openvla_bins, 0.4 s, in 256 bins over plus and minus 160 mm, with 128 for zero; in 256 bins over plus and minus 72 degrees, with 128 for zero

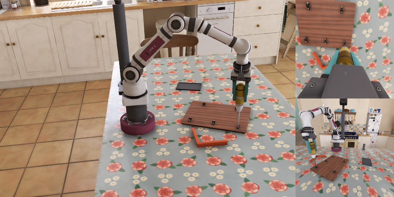R 406 0 1372, 10 84 53, 93 11 -36, 36. Camera 819, -7 -89 -46

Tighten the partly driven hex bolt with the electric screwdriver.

128 129 128 128 128 127 84
